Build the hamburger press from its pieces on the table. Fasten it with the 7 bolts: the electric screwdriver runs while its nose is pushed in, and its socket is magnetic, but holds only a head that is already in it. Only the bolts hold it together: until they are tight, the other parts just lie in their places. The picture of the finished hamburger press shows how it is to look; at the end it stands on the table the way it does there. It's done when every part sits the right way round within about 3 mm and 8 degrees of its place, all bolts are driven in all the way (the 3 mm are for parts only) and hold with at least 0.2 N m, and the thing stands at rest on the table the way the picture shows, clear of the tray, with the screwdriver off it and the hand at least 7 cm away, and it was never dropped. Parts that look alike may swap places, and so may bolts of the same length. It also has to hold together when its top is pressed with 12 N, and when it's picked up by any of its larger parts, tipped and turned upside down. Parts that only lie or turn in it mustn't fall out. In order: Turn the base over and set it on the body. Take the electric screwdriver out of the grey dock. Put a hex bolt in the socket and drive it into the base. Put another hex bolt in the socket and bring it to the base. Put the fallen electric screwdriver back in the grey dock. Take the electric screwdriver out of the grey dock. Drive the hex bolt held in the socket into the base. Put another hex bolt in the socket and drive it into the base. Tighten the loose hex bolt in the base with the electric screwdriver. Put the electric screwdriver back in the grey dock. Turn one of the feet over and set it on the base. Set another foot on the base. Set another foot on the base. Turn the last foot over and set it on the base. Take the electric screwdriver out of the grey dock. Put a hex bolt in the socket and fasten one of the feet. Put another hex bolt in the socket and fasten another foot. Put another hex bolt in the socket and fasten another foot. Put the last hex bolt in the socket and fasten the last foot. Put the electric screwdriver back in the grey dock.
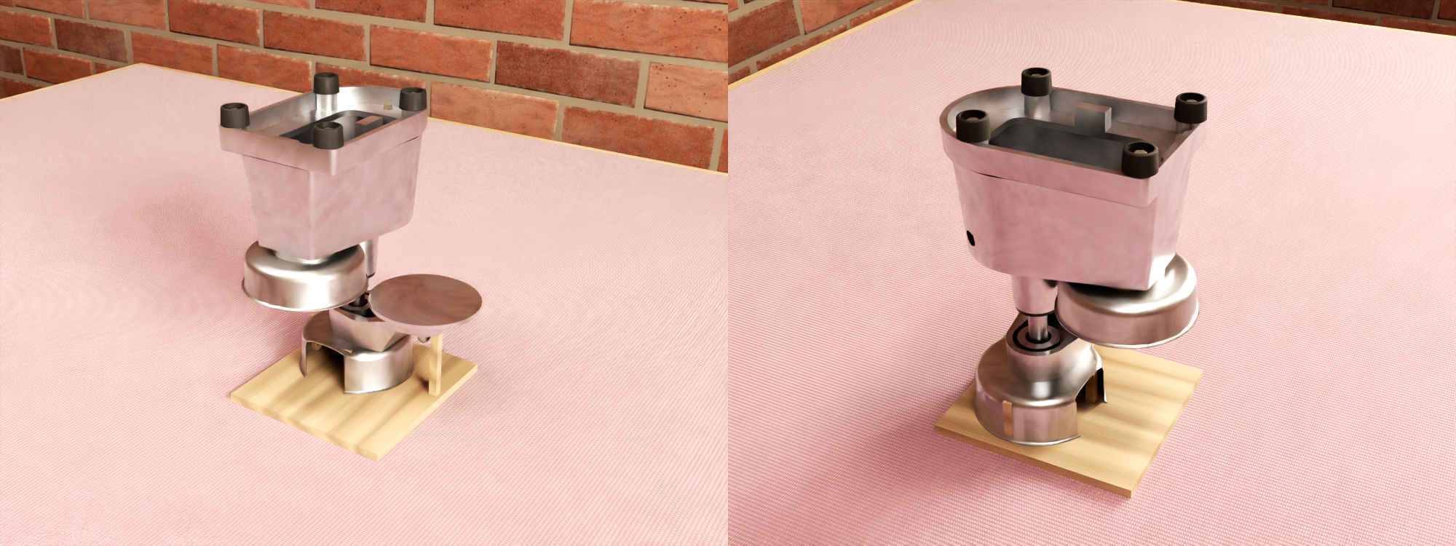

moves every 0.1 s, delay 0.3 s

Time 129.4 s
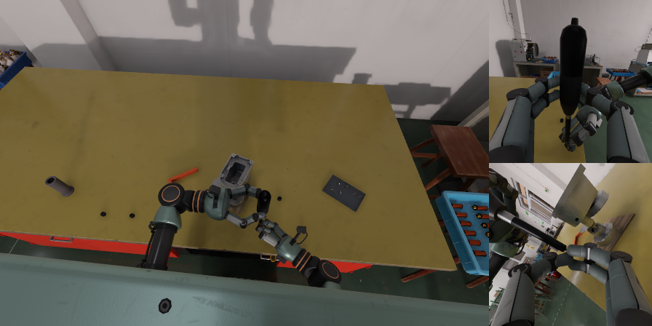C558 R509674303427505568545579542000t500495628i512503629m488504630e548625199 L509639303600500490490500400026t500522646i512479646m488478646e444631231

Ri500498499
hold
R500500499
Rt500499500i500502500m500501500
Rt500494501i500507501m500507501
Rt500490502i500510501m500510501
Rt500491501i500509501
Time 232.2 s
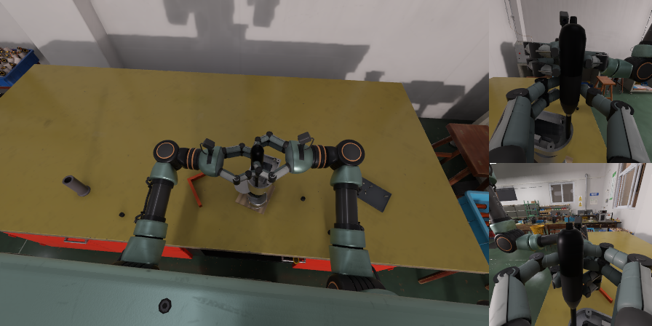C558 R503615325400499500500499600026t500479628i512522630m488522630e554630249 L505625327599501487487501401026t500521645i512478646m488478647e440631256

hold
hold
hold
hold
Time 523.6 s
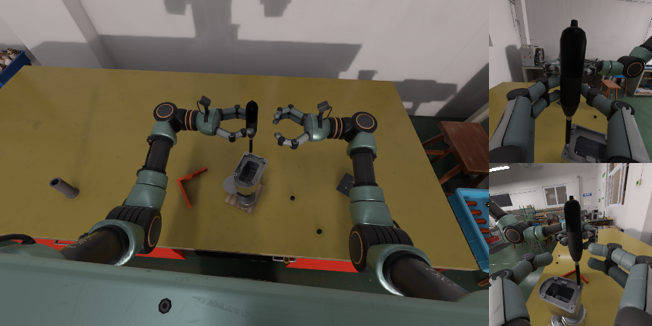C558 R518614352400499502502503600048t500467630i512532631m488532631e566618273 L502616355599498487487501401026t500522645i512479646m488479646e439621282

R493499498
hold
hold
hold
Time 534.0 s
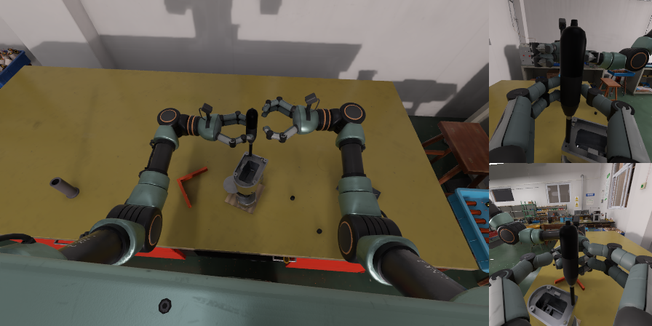C558 R511612354400499501501500600048t500467630i512532631m488532631e563618275 L502622355599499486486501401026t500522645i512479646m488479646e439621284

R491499498
R486499497
R483499497
R482500497
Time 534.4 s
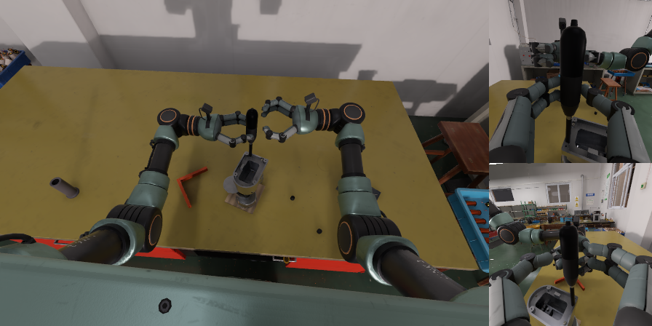C558 R510612354400499501501500600048t500467630i512532631m488532631e561618275 L502622355599499486486501401026t500522645i512479646m488479646e439621284

R484500498
R489499499
R494499499
R497499499
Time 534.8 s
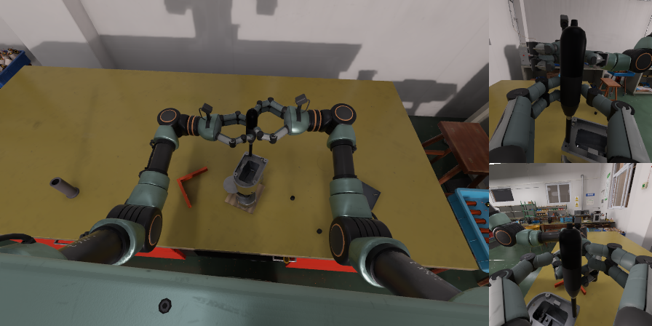C558 R503612353400499501501500600048t500467630i512532631m488532631e556619274 L502622355599499486486501401026t500522645i512479646m488479646e439621284

hold
hold
Rt500503500i500496500m500496500
Rt500504500i500495500m500495500
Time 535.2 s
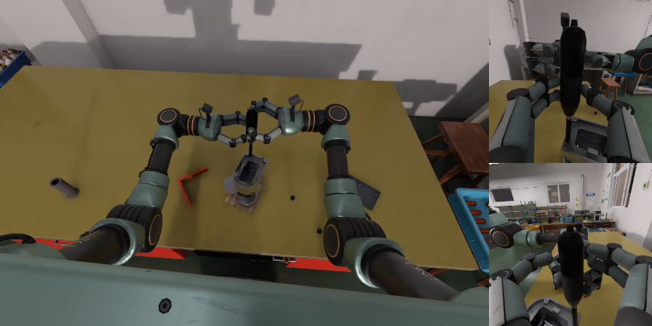C558 R501612353400499501501500600048t500467630i512532631m488532631e555619274 L502622355599499486486501401026t500522645i512479646m488479646e439621284

Ri500495500m500495500
R501499498i500499500m500499500
Rt500504499i500498499m500498499
Rt500507497i500496498m500496498
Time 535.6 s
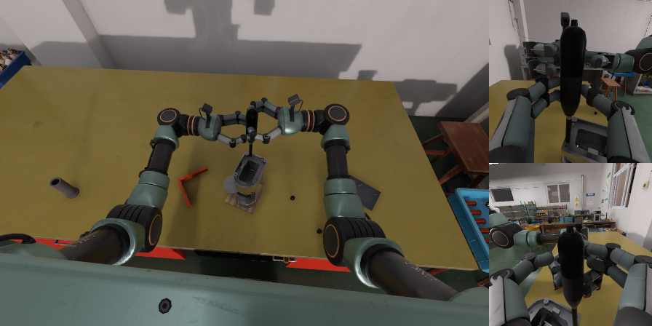C558 R501612353400499501501500600042t500470630i512528631m488528631e555619274 L502622355599499486486501401026t500522645i512479646m488479646e439621284

Rt500509497i500494498m500494498
hold
Rt500505499i500495499m500495499
R500500499t500508497i500492497m500491497 L499502499
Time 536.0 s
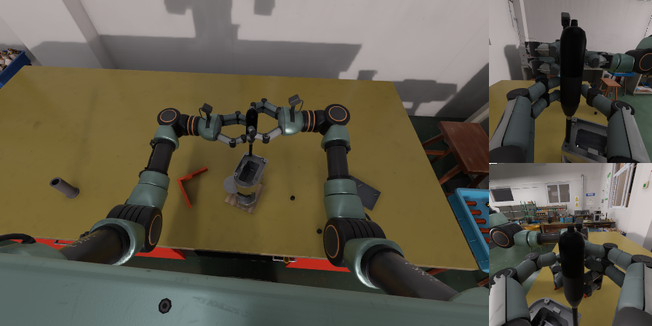C558 R501612353400499501501500600033t500475628i512525630m488525630e555619274 L502622355599499486486501401026t500522645i512479646m488479646e439621284

R501500499t500510496i500490496m500490496
Rt500511495i500489496m500489496
Rt500512495i500489496m500489496
R501499499i500489496m500488496
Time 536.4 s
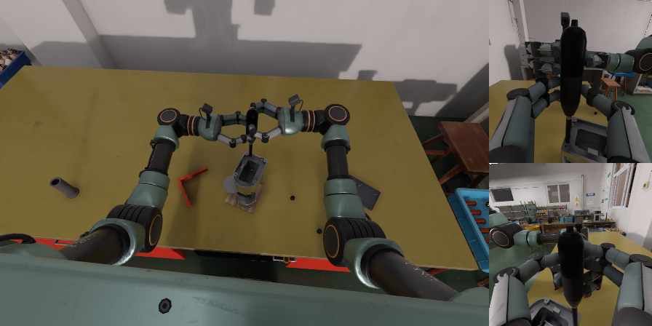C558 R501613353400499501501500600028t500479627i512523629m488523630e555619274 L502622355599499486486501401026t500522645i512479646m488479646e439621284

hold
hold
hold
hold
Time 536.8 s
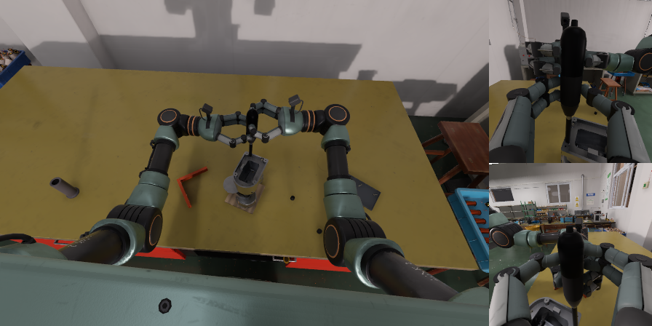C558 R501613353400499500500500600027t500479628i512523630m488523630e555619274 L502622355599499486486501401026t500522645i512479646m488479646e439621284

hold
hold
hold
R501500499 L499501499
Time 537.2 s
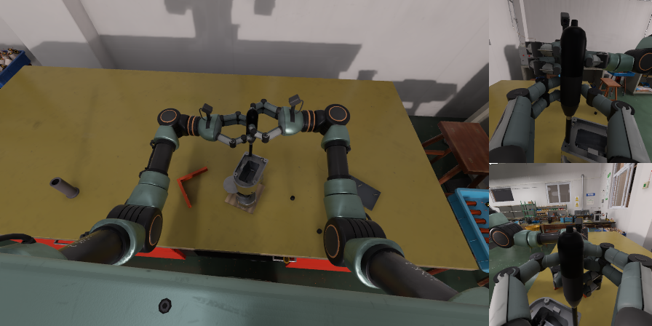C558 R501613353400499500501500600027t500479628i512523630m488523630e555619274 L502622355599499486486501401026t500522645i512479646m488479646e439621283

R501501499
hold
R500501499 Li500519493
hold
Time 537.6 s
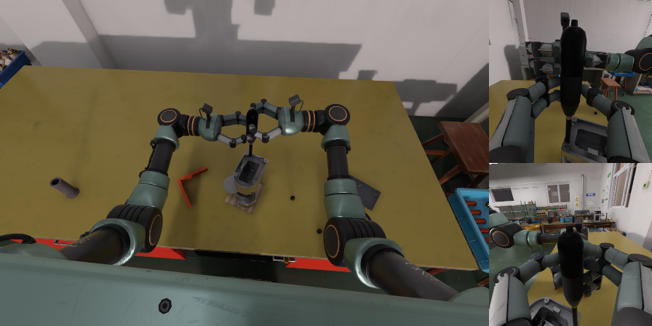C558 R501613353400499500500500600027t500479628i512523630m488523630e555619274 L502622355599499486486501401026t500522645i512479646m488479646e439621283

R500501499
L499501499
R501501499
L499501499
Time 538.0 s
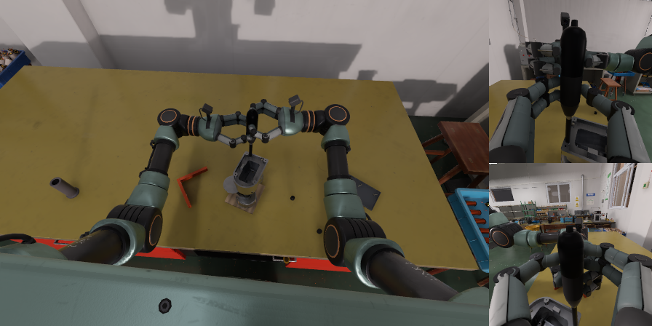C558 R501613353400499500500499600027t500479628i512523630m488522630e555619274 L502622355599499486486501401026t500522645i512479646m488479646e439621283

R501501499
L499501499
R500501499
hold
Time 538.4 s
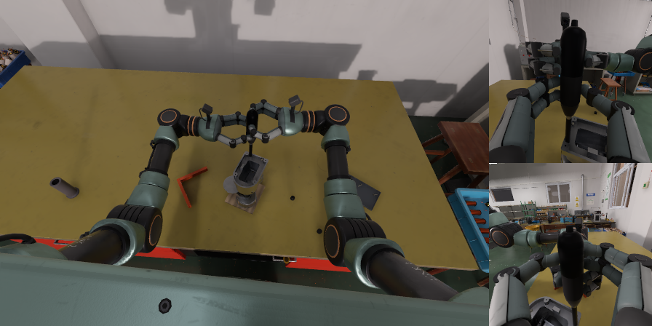C558 R501613353400499500500500600027t500479628i512523630m488523630e555619274 L502623355599499486486501401026t500522645i512479646m488479646e439621283

R501501499
R501501499
L499501499
Ri500488495 Lm500519493
